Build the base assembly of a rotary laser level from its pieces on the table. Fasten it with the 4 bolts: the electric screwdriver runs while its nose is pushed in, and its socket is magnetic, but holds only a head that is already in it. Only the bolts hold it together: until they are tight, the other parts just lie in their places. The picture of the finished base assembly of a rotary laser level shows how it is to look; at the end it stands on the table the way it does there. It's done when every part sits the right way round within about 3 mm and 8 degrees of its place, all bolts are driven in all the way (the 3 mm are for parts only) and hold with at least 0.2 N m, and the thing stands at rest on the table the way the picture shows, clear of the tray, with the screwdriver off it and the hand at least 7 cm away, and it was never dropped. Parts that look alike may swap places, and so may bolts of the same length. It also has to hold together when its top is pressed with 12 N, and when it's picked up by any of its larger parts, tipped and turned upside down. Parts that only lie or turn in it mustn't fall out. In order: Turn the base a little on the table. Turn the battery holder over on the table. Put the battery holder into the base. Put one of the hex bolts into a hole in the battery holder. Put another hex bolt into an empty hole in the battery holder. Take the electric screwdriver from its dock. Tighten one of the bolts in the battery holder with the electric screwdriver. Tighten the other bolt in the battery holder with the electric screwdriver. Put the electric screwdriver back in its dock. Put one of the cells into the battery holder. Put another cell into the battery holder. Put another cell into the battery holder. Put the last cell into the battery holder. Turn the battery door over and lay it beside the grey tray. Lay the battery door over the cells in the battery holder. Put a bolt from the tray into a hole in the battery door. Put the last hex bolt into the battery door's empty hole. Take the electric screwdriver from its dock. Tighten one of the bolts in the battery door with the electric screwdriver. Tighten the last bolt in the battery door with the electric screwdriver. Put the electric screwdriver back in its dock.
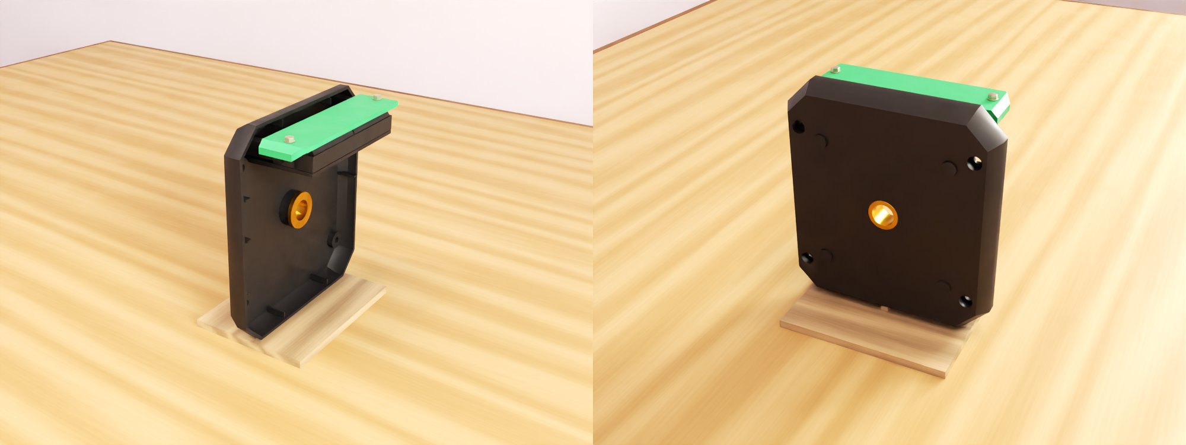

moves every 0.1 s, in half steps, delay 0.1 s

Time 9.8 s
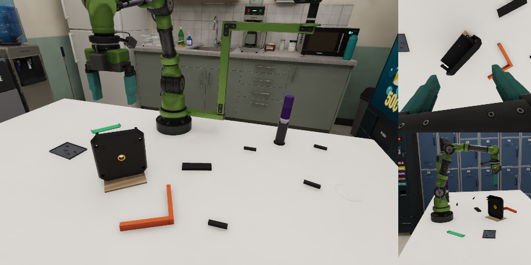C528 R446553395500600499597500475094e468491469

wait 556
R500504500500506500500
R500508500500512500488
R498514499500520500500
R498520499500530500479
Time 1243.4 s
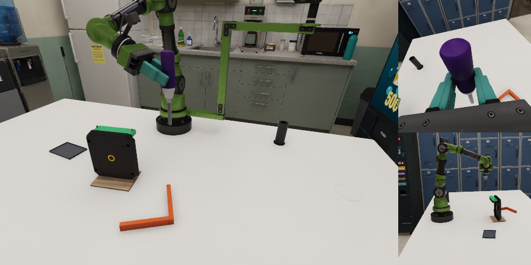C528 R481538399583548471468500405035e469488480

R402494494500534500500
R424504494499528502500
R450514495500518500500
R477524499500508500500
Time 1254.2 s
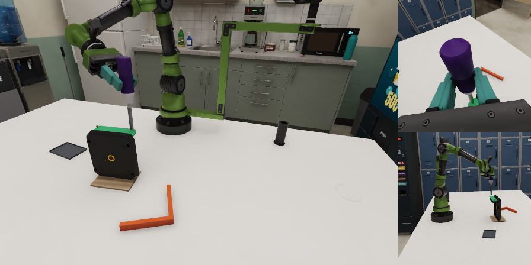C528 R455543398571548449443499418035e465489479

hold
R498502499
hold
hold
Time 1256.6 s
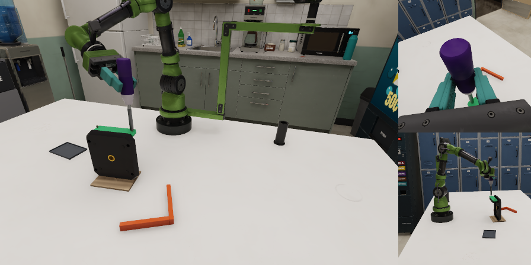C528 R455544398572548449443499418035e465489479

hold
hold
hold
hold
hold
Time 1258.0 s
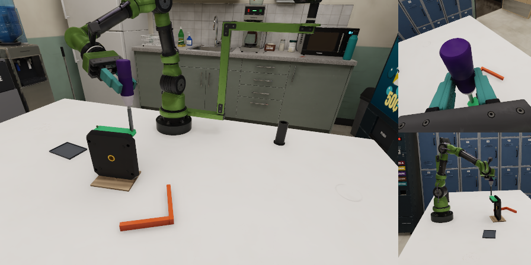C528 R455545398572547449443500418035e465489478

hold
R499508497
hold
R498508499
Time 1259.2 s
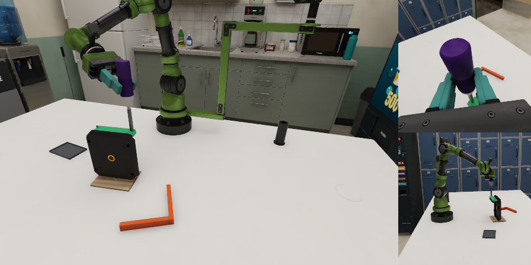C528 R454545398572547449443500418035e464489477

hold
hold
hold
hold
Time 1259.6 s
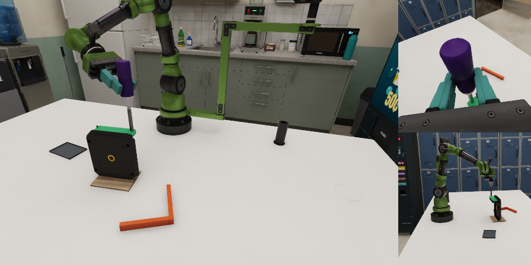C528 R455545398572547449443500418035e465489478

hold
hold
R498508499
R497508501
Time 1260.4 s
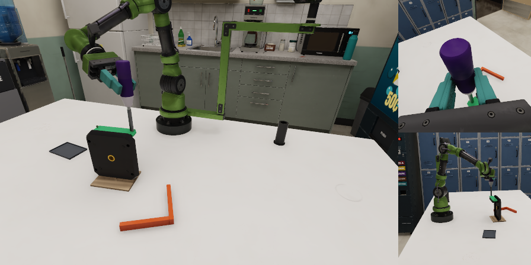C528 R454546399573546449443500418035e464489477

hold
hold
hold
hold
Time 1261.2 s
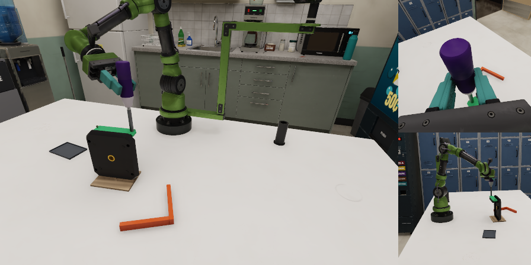C528 R454546399573546449443500418035e464489477

hold
R497510501
hold
hold
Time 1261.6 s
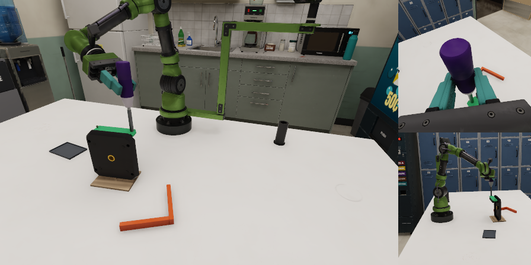C528 R454546399573546450443500418035e464489477

hold
hold
hold
hold
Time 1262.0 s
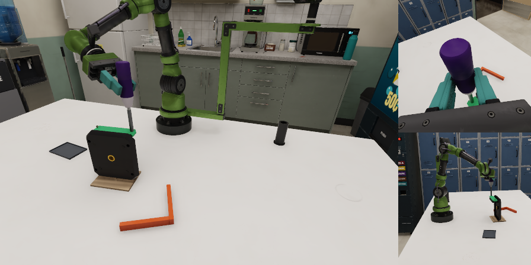C528 R454546399573546449443500418035e464489477

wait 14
R497508501
R497506501
R500504500501500506500
R506504499502500511500
R514506497502500518500
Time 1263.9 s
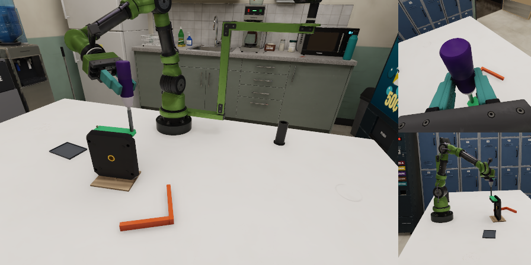C528 R455546398572547449443499418035e464489477

R524508497504500527500
R531512497505502532500
R534514496505502535500
R535518495507500536500
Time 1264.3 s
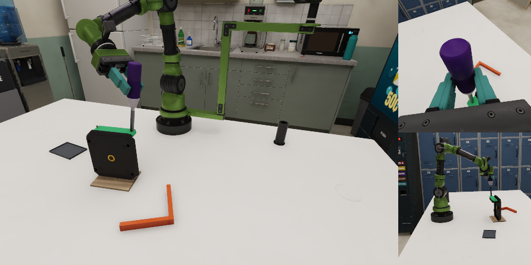C528 R461547398562561450443491418035e469488484

R535522495507500536500
R531522497505500535500
R526520498504500529500
R520518499503500524500
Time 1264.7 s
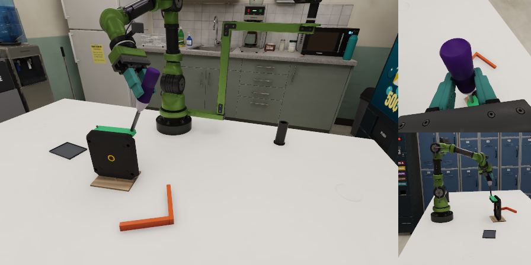C528 R468549396544576453447480418035e474488492

R513516499503500517500
R507512500502500511500
R503506499
R500502500
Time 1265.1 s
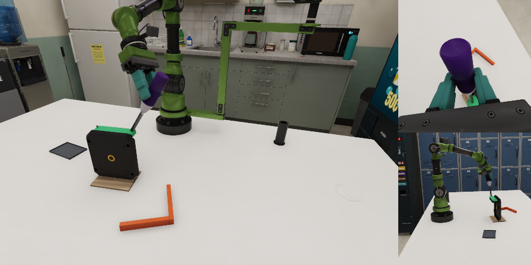C528 R472551396535581454450475417035e475488494

R499500502
R501498503
R502496501
R502494501
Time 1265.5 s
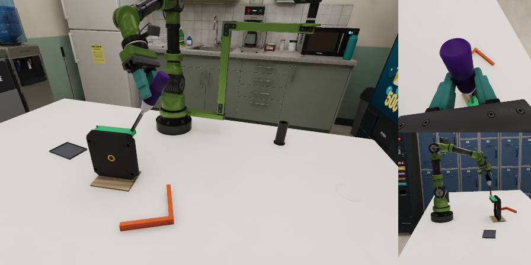C528 R472550396535582454450475417035e475488495

R502490501
R502490501
hold
R500496500500500500500
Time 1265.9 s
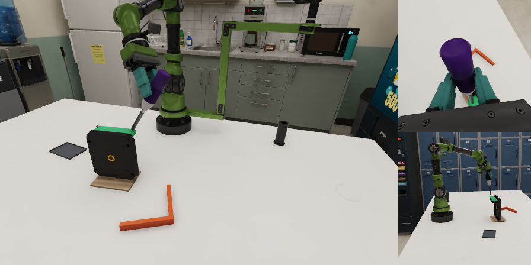C528 R472549396535582454449476417035e475488495

hold
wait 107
R498496499
R491482499500500493500
R479468503500500486500
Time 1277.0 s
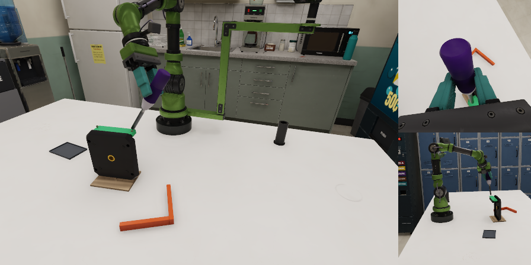C528 R472549396535582455449476417035e475488495

R452460506499500477500
R426460510496500471500
R407470512495500465500
R400486512495500465500
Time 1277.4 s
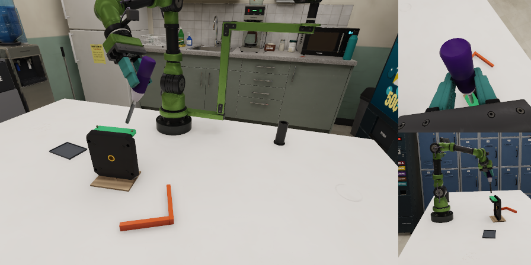C528 R462541398548575454446483417035e473488491

R398494511495502465500
R401498510494502467500
R407498509492500468500
R419500508494500474500
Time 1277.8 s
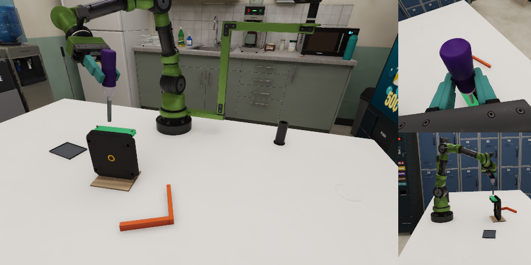C528 R440539400565558451443494418035e462490476

R448508506495500482500
R476516503498500492500
R493512500499500497500
hold
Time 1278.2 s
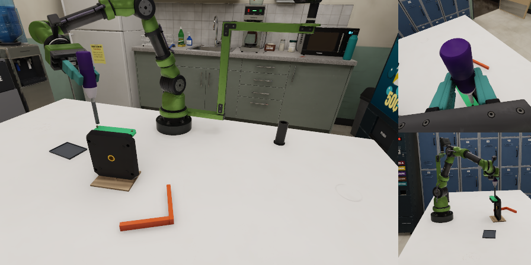C528 R428541402572547449443499418035e452494468

hold
R502498501
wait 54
R497500501
R494500505
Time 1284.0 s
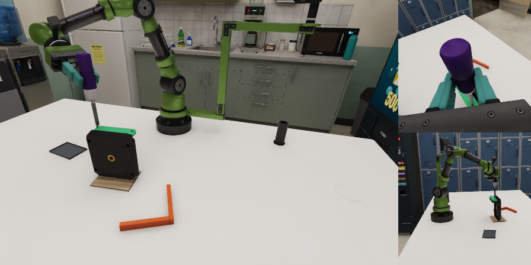C528 R428542402572547449443499418035e452494467

R493500507
R496502507
R498502503
hold
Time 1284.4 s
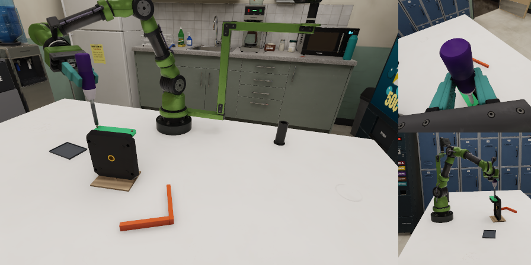C528 R427543403572547449443499418035e451494468

R500500500
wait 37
R500500500
R499504497
hold
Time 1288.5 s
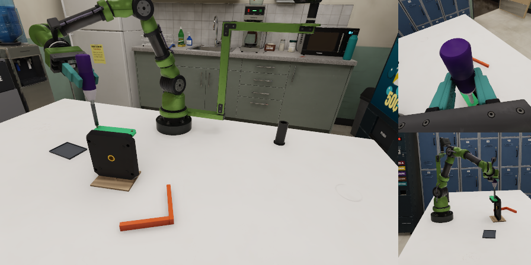C528 R427543403572547449443499418035e451494468

R500502500
R500502500
hold
hold
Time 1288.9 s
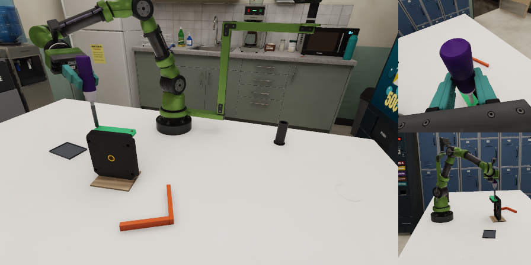C528 R427544403572547449443500418035e451495467

hold
R502498501
R501500503
hold
R497500501
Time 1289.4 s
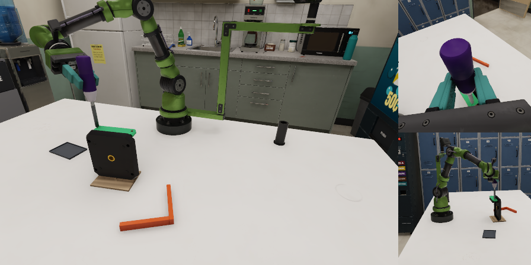C528 R427544403572547449443499418035e451494467

hold
R498502499
R499502497
R499500497500500500500
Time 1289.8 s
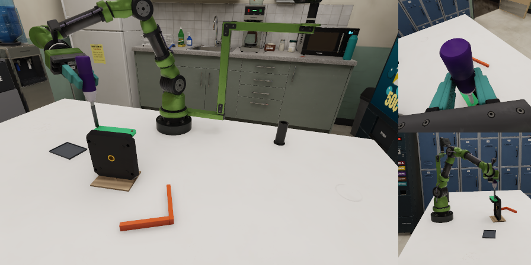C528 R427544403572547449443500418035e450495467

R502500497
hold
R504500501
R503498502
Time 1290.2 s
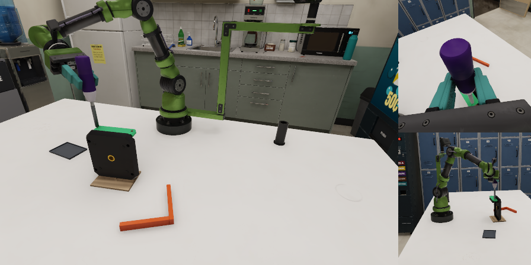C528 R427544402572547450443500418035e451495467

R501498503
hold
R499500502
hold
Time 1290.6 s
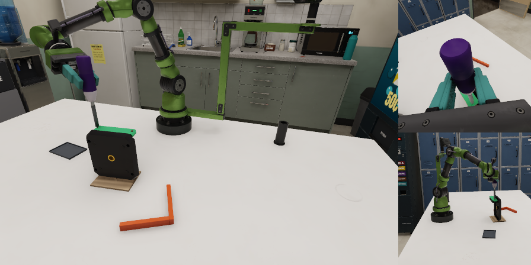C528 R427544403572547449443499418035e451495467

R498500499
hold
R501500498
hold
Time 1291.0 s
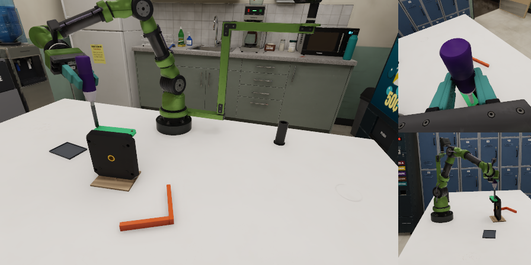C528 R427544403572547449443500418035e451495467

hold
hold
Re492498512
hold
hold
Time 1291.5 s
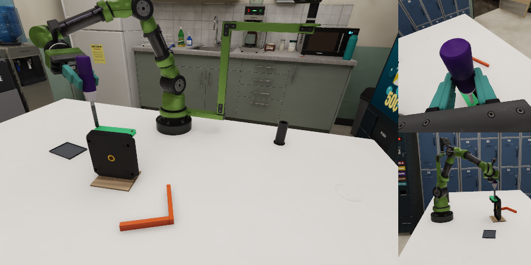C528 R427544403572547449443500418035e450494469

R500504500
R501506498
R501508498
R503508499
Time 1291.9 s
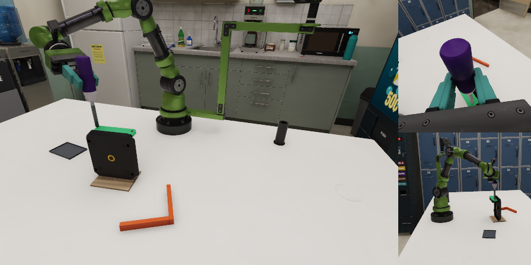C528 R427544403572547449443500418035e450494469

R503508499
R501508498
R501508498
hold
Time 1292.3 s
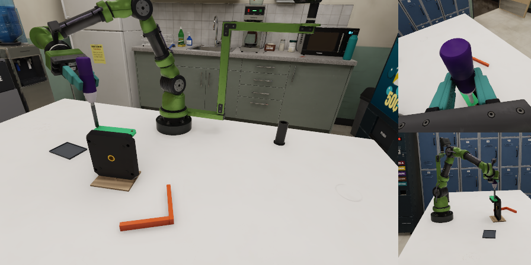C528 R427545403572547449442500418035e450495468

hold
R503508499
hold
R504506498
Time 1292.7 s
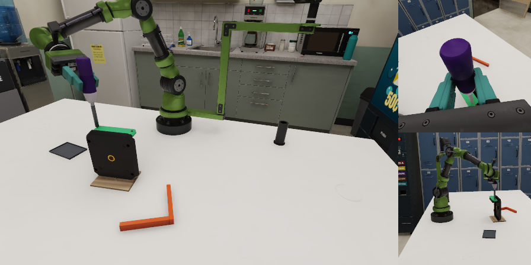C528 R427545403572547449442500418035e450495468

hold
hold
R501508498
hold
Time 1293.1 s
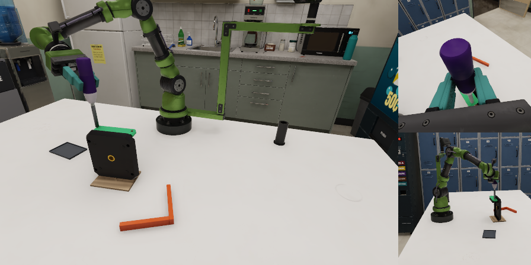C528 R427545403572547449442500418035e450494468

R503506499
hold
hold
hold
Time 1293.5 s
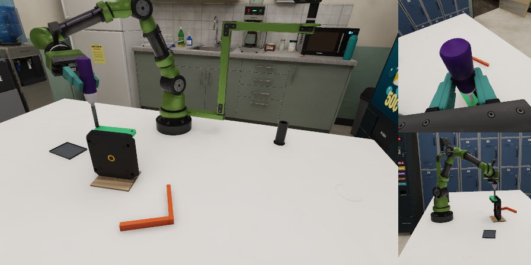C528 R427545403572547449442500418035e450495468

hold
hold
hold
hold
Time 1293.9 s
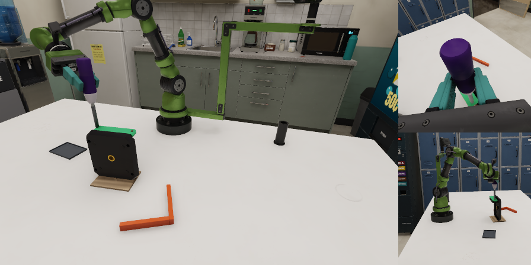C528 R427545403572547449443500418035e450495468

hold
hold
hold
R501506498
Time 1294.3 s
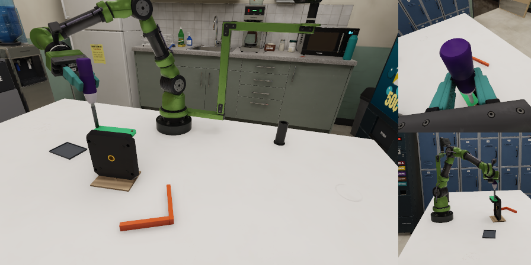C528 R427545403572547449443500418035e450495468

hold
R501508498
hold
R503506499
